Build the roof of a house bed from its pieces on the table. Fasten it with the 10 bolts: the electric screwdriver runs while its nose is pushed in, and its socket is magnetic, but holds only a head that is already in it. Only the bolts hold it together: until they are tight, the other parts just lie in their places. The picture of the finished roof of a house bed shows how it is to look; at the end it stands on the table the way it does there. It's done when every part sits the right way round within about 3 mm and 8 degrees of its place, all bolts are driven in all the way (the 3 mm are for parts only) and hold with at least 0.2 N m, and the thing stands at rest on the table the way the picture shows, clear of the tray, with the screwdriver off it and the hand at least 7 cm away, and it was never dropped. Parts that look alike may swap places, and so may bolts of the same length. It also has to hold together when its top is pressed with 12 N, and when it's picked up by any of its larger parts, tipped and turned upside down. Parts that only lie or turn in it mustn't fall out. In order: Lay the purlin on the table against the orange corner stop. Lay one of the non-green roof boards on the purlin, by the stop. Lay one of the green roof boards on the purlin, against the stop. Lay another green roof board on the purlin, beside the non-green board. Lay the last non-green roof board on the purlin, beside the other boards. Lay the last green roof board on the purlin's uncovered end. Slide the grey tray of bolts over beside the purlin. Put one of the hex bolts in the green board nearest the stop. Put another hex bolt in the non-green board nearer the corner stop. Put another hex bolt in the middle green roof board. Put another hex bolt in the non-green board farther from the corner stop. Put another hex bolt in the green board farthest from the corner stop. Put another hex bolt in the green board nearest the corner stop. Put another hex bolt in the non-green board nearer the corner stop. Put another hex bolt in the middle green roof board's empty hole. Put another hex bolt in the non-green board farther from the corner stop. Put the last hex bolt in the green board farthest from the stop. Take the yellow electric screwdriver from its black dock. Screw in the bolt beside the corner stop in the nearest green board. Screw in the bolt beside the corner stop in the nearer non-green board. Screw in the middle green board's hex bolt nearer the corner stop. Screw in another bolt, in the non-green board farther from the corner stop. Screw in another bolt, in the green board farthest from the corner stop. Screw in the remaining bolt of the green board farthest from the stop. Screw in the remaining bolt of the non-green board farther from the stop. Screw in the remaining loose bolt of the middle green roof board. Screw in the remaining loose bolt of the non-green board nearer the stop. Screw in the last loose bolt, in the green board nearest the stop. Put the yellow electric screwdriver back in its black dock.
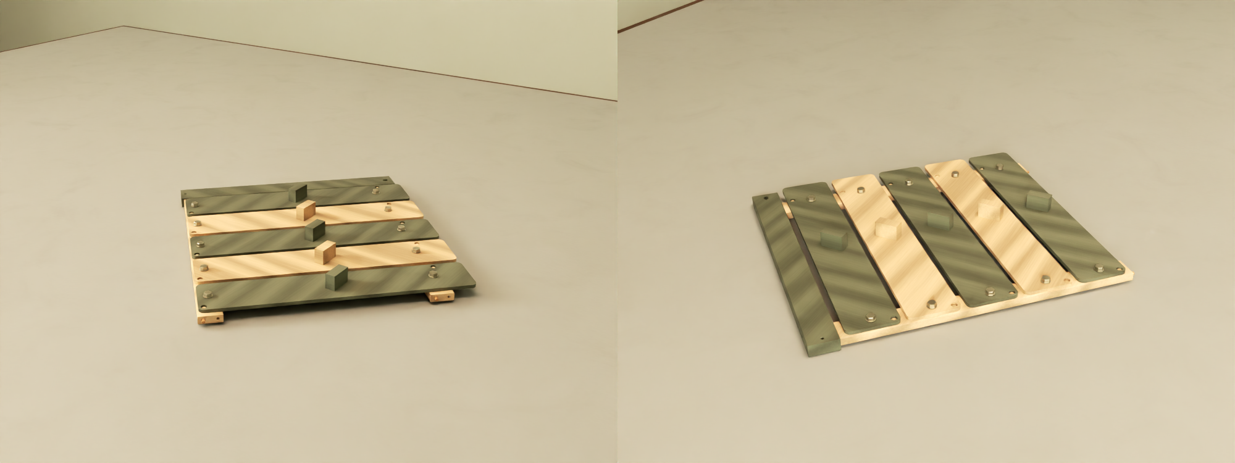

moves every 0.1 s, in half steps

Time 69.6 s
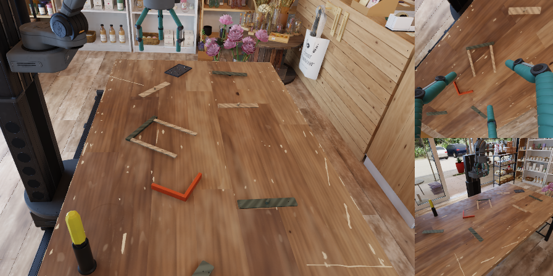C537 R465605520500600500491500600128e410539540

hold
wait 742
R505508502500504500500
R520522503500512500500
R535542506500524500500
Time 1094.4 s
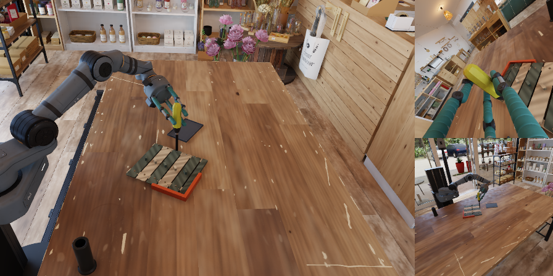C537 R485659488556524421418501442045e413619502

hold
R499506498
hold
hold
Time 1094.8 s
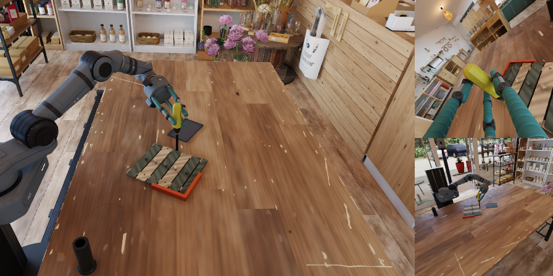C537 R485659488556524421418500442045e413619502

R500506500
hold
hold
hold
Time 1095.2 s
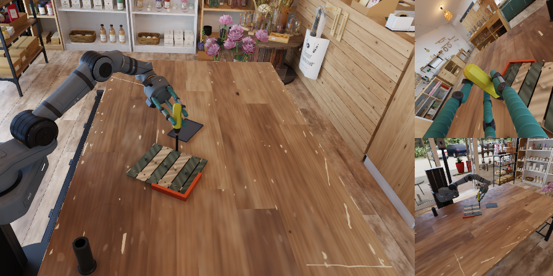C537 R485660488556524421418500442045e413619502

hold
hold
hold
hold
hold
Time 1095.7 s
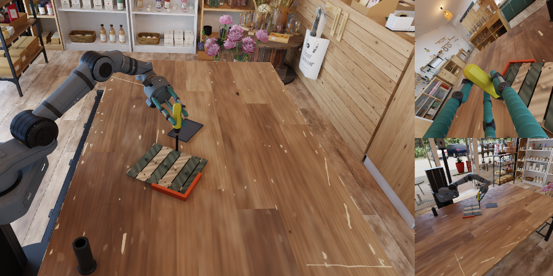C537 R485660488556524421418500442045e413619502

hold
hold
hold
hold
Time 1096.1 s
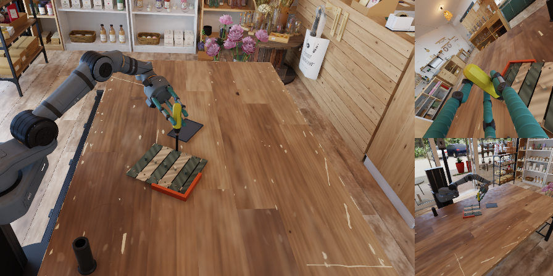C537 R485660488556524421418500442045e413619502

hold
hold
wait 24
R500506500
R500510500
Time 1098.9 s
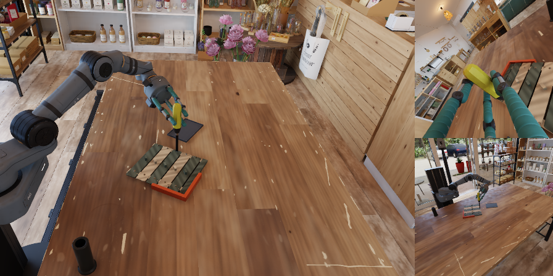C537 R485660488556524421418500442045e413619502

R499512498
R499510498
R499510498
R500512500
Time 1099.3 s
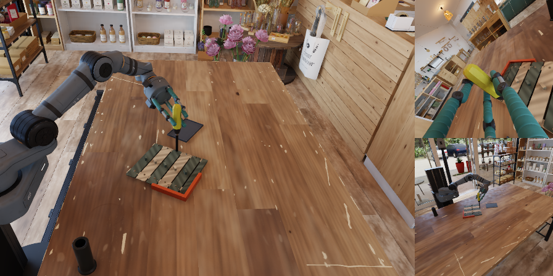C537 R485660488556524421418501442045e413619502

R500514500
hold
hold
R499516498
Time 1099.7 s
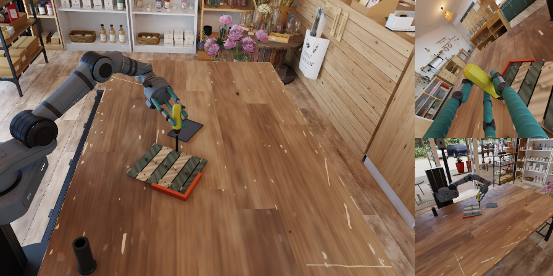C537 R485661488556524421419501442045e413620503

hold
hold
hold
hold
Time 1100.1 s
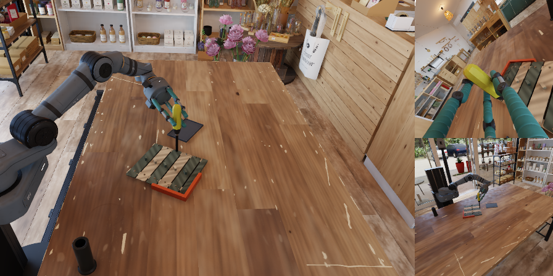C537 R485661488556524421419501442045e413620503

hold
hold
hold
R500516500
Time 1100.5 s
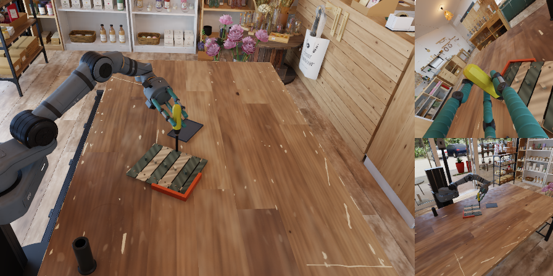C537 R485661488556524421418501442045e413620503

hold
hold
hold
hold
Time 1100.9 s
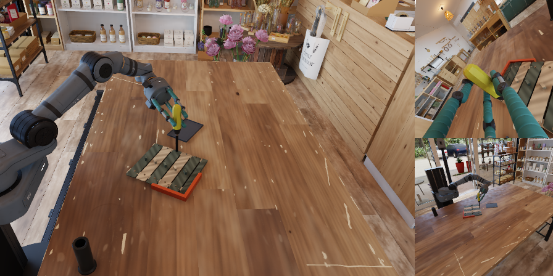C537 R485661488556524421419501442045e413620503

R499516498
hold
hold
hold
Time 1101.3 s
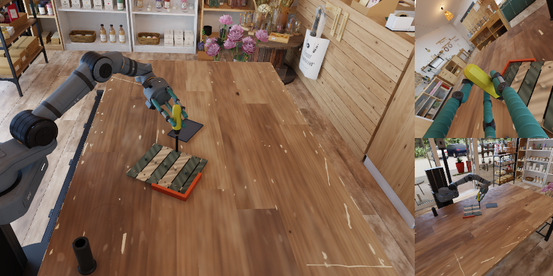C537 R485661488557524421419501442045e413620503

hold
R502516499
hold
R499516498
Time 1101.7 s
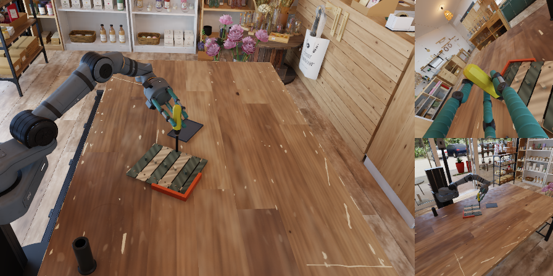C537 R485661488556524421418500442045e413620503

R499516498
hold
hold
hold
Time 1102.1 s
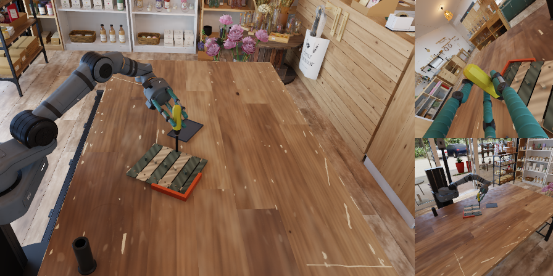C537 R485661488556524421419501442045e413620503

hold
R499516498
hold
hold
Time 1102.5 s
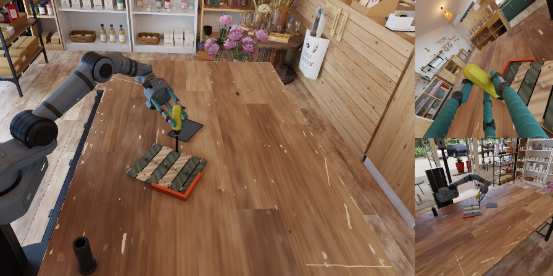C537 R485661488556524421419501442045e413620503

hold
hold
hold
hold
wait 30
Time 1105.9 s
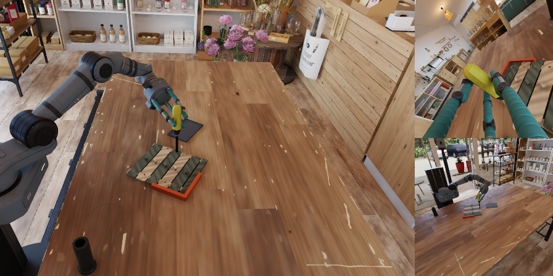C537 R485661488556524421419501442045e413620503

hold
hold
hold
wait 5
R502510499
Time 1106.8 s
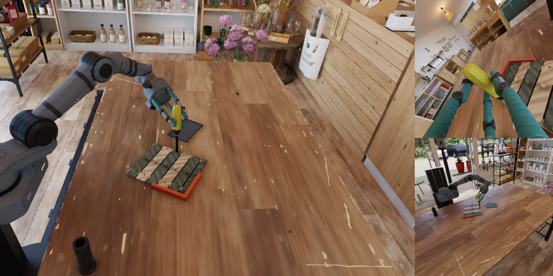C537 R485661488556524421418501442045e413620503

R504504495
R503500489507500501500
R503500480512500500500
R502502471520502498500
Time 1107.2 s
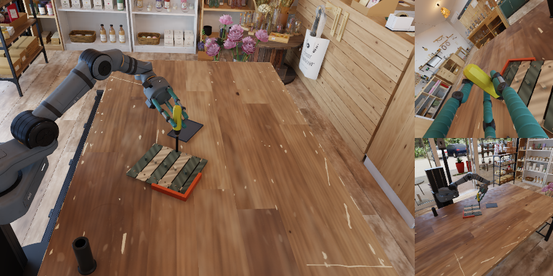C537 R486661486556528423419503442045e413616500

R502506462527502499500
R501508461529502498500
R500512459529502498500
R502514462529502498500
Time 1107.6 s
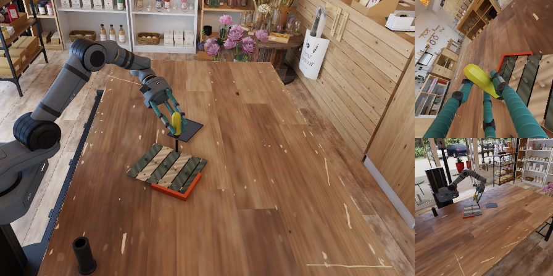C537 R486662478556545431419516444045e412602488

R503514464527502499500
R503510473520502498500
R503504485511502499500
R501496493
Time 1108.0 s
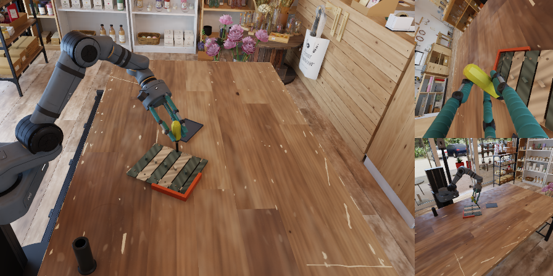C537 R486664472556556439419525448045e411595478

R499492498500502500500
R500492500
R500496500
hold
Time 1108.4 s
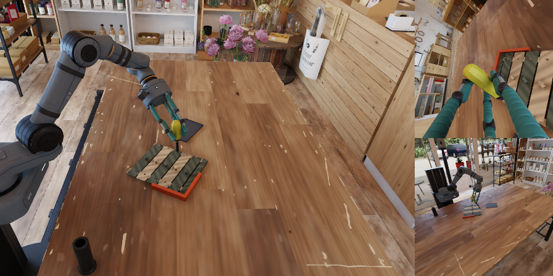C537 R486663472556556438418525448045e411594478

hold
hold
hold
hold
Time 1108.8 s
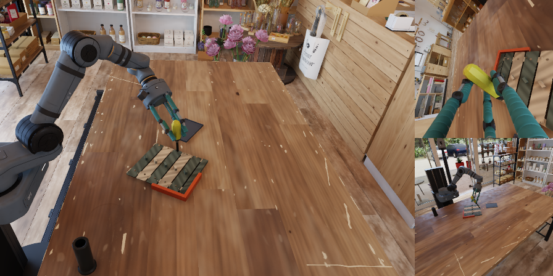C537 R486663472556556438418525448045e411594478

hold
hold
hold
hold
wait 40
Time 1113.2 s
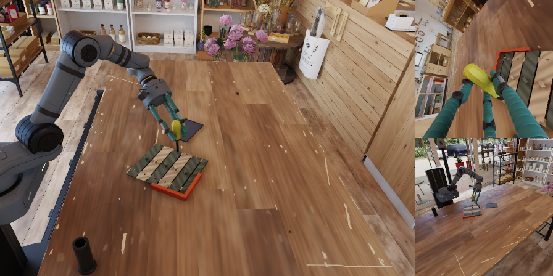C537 R486663472556556438418525448045e411594478

R502496504496500500500
R508488514487500501500
R515482524477500499500
R519480531470500498500
